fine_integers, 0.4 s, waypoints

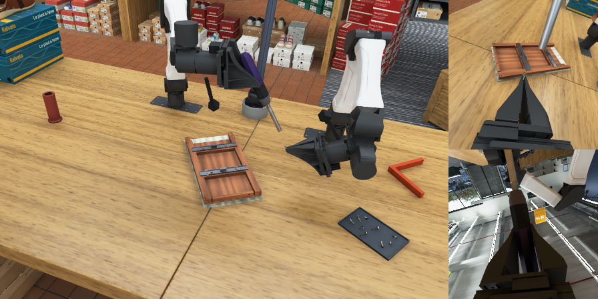R 382 87 316, -16 98 5, -99 -17 2, 28. L 374 195 136, 17 -89 -42, -98 -20 3, 1. Camera 1211 289 725, -77 -26 -59, -34 94 3
38184,8663,31577,-12790,11037,13711,2803,37385,19488,13552,17031,-13632,10585,147

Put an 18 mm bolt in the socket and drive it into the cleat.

38188,8654,31596,-12788,11033,13705,1802,36499,17758,16106,16435,-13642,11038,0
